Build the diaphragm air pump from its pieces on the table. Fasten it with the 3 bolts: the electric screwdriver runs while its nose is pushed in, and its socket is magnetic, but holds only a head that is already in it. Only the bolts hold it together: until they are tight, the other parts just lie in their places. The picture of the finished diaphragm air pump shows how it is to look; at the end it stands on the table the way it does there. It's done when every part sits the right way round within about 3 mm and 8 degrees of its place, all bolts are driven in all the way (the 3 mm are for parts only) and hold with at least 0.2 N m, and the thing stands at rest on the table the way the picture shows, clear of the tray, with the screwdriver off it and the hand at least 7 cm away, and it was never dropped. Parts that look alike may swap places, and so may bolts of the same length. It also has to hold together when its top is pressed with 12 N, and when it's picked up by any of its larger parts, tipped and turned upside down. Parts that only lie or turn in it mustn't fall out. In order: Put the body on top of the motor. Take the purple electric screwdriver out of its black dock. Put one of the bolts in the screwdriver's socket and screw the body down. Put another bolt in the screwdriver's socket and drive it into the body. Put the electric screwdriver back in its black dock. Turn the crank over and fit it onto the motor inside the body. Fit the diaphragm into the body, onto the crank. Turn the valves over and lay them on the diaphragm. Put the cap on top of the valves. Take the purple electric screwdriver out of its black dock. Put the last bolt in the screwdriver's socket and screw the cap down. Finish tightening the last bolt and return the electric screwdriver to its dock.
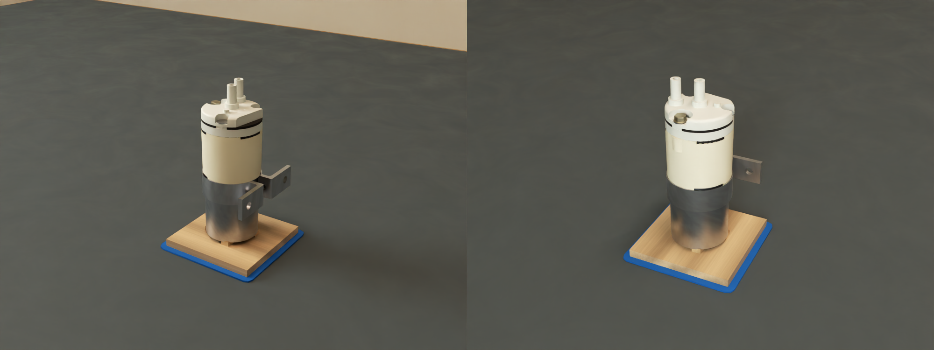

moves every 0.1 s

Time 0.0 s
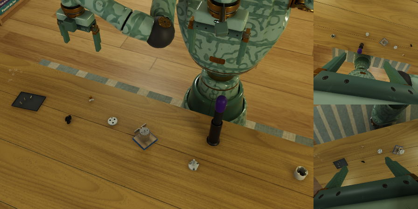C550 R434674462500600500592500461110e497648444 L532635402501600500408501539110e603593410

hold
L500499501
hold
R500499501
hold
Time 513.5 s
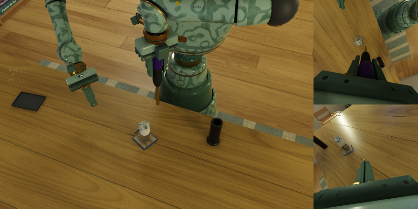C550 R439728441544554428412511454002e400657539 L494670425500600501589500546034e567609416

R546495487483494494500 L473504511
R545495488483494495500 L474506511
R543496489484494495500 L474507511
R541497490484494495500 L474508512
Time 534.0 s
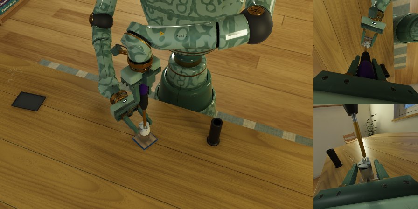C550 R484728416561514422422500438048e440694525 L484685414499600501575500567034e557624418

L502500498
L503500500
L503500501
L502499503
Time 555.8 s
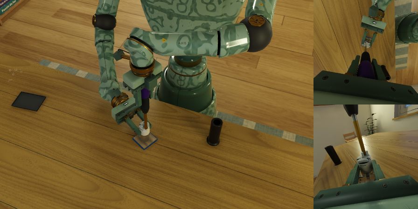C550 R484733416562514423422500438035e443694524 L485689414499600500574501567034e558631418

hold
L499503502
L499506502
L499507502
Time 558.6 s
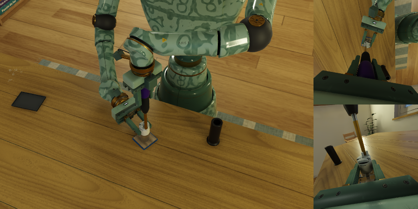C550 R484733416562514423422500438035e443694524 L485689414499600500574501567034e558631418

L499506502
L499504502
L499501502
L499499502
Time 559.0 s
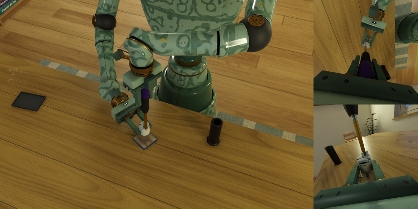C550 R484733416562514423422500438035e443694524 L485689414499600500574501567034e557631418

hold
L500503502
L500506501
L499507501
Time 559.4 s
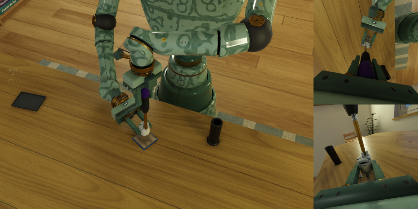C550 R484733416562514423422500438035e443694524 L485689414499600499574501567034e558631418

hold
L499503502
L500501502
L500500501
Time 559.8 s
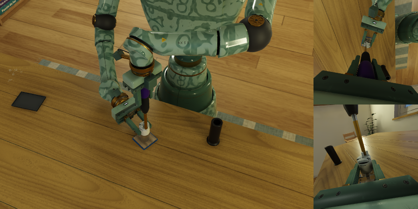C550 R484733416562514423422500438035e443694524 L485689414499600499574501567034e558631418

hold
hold
hold
hold
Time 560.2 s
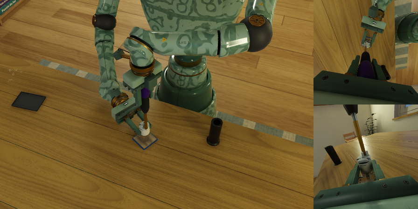C550 R484733416562514423422500438035e443694524 L485689414499600500574501567034e558630418

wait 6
L499503502
L499504502
hold
L500504501
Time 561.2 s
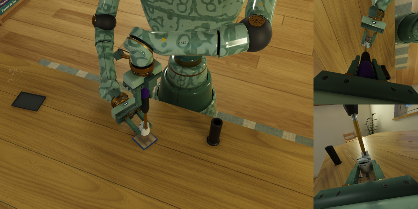C550 R484733416562514423422500438035e443694524 L485689414499600499574501567034e558631418

hold
L499504501
L499505502
hold
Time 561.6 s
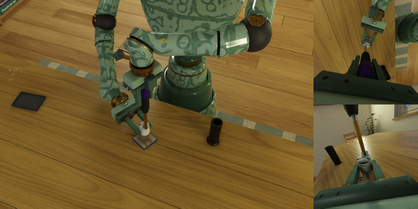C550 R484733416562514423422500438035e443694524 L485690414499600500574501567034e558631418

hold
L500504501
hold
hold
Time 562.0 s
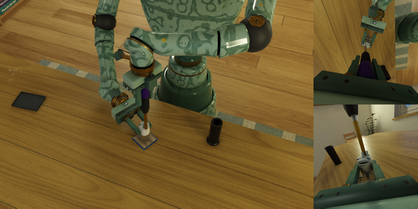C550 R484733416562514423422500438035e443694524 L485690414499600500574501567034e558631418

hold
hold
hold
hold
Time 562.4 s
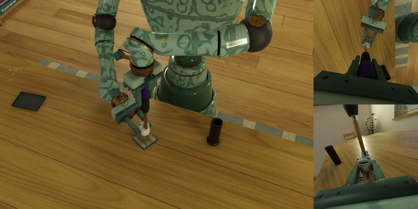C550 R484733416562514423422500438035e443694524 L485690414499600499574501567034e558631418

hold
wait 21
L499502501
L500499502
L500499502
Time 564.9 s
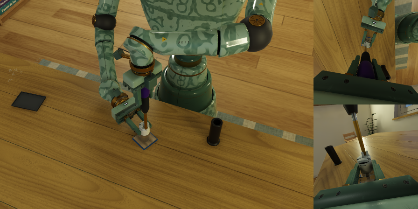C550 R484733416562514423422500438035e443694524 L485689414499600499574501567034e558630418

hold
L499504501
L499506501
L499506502
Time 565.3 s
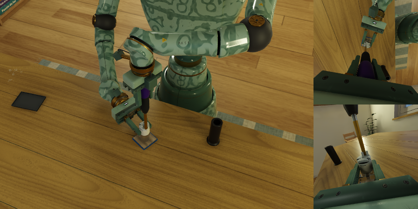C550 R484733416562514423422500438035e443694524 L485689414499600500574501567034e558631418

hold
L499502502
L499499501
L499499501
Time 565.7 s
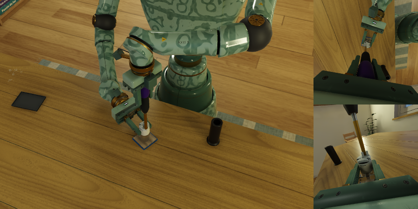C550 R484733416562514423422500438035e443694524 L485689414499600500574501567034e558630418

hold
L500503501
L500506501
L500506501
hold
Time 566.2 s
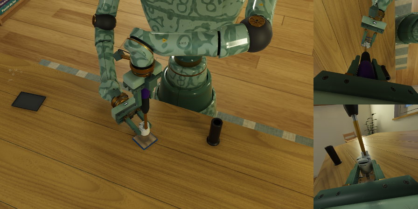C550 R484733416562514423422500438035e443694524 L485690414499600500574501568034e558631418

L499501501
L499498501
hold
hold
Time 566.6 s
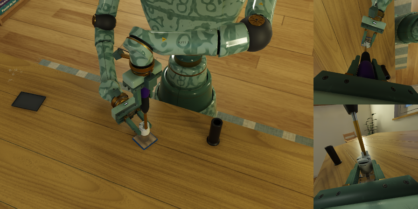C550 R484733416562514423422500438035e443694524 L485689414499600500574501567034e558630418

L500504501
L500507501
hold
hold
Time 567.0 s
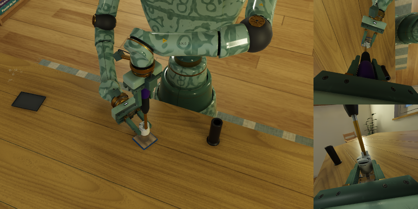C550 R484733416562514423422500438035e443694524 L485690414499600500574501568034e558631418

L500502502
L500499502
L500498501
hold
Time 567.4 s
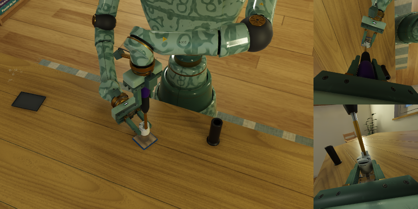C550 R484733416562514423422500438035e442694524 L485689414499600500574501567034e558630418

L499504501
L499506502
L499506502
hold
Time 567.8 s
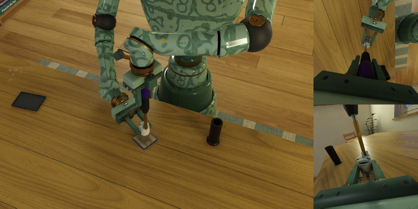C550 R484733416562514423422500438035e443694524 L485690414499600500574501568034e558631418

L500501501
L500499501
L500499501
hold
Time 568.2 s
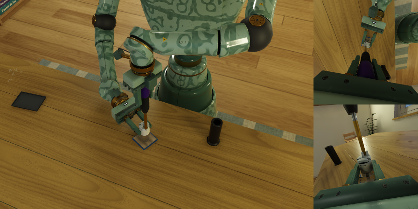C550 R484733416562514423422500438035e442694524 L485689414499600500574501567034e558630418

L500503501
L500506501
L500506501
hold
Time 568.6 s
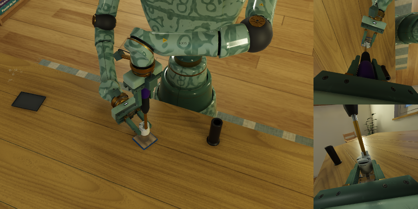C550 R484733416562514423422500438035e443694524 L485689414498600500574501568034e558631418

L500501502
L500499502
L500499501
L500501501
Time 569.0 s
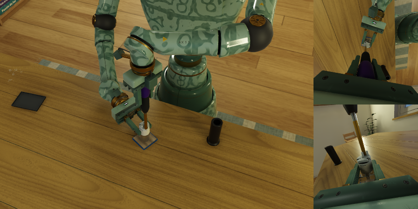C550 R484733416562514423422500438035e442694524 L485689414498600500574501567034e558630418

L500504501
L500507502
hold
hold
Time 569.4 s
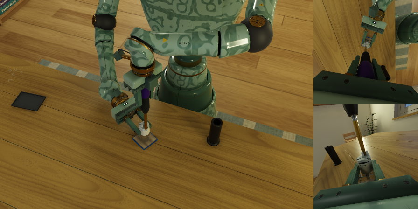C550 R484733416562514423422500438035e443694524 L485690414498600499574502568034e558631418

L500502501
L500499501
hold
hold
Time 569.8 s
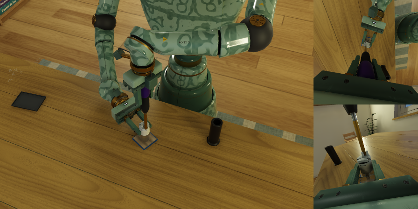C550 R484733416562514423422500438035e443694524 L485689414498600500574501567034e558630418

hold
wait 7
L500503502
L500504502
hold
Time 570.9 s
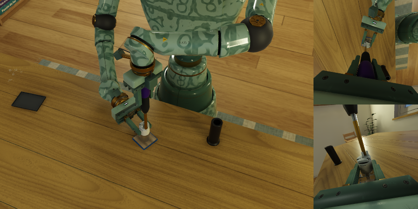C550 R484733416562514423422500438035e443694524 L485689414498600499574502567034e558631418

L500504501
hold
L500504501
L500504502
